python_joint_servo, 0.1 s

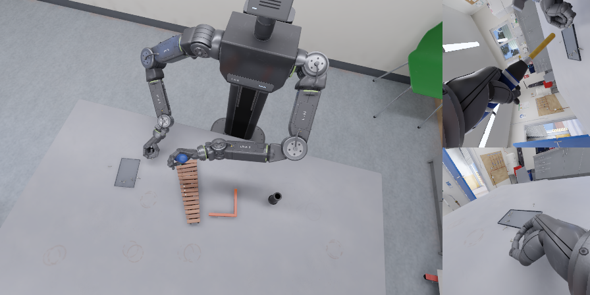R joints -11 58 -33 102 -34 -42 173, 455 -373 43, 74 37 -57, 40 -91 -8, 0, tips 15 34 89, 16 45 90, 5 37 55, -8 35 49, -18 34 45. L joints 61 9 -94 88 -46 -24 40, 519 -213 238, 88 -41 -24, 35 90 -27, 0, tips 14 -48 101, 18 -59 104, 4 -34 103, -10 -49 102, -23 -48 91. Torso joints 779. Base. Camera 770 12 1137, -40 -6 -92, -26 96 5
right.servo_j([-0.196, 1.010, -0.569, 1.787, -0.592, -0.738, 3.019])
right.gripper.move(0.000)
right.move_thumb(0.015, 0.034, 0.089)
right.move_index(0.016, 0.045, 0.090)
right.move_middle(0.005, 0.037, 0.055)
right.move_ring(-0.008, 0.035, 0.049)
right.move_little(-0.018, 0.034, 0.045)
left.servo_j([1.066, 0.155, -1.648, 1.537, -0.799, -0.411, 0.699])
left.gripper.move(0.000)
left.move_thumb(0.014, -0.048, 0.101)
left.move_index(0.018, -0.059, 0.104)
left.move_middle(0.004, -0.034, 0.103)
left.move_ring(-0.010, -0.049, 0.102)
left.move_little(-0.023, -0.048, 0.091)
torso.move(0.779)
base.move(0.000, 0.000, 0.000)

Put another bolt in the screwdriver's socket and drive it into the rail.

right.servo_j([-0.403, 0.783, -0.256, 1.757, -0.945, -0.427, 3.050])
right.move_thumb(0.015, 0.035, 0.089)
right.move_index(0.016, 0.043, 0.090)
right.move_ring(-0.008, 0.034, 0.050)
right.move_little(-0.017, 0.034, 0.045)
left.servo_j([1.073, 0.155, -1.653, 1.540, -0.786, -0.415, 0.696])
left.move_thumb(0.013, -0.059, 0.094)
left.move_index(0.018, -0.056, 0.104)
left.move_middle(0.005, -0.030, 0.101)
left.move_little(-0.024, -0.048, 0.091)
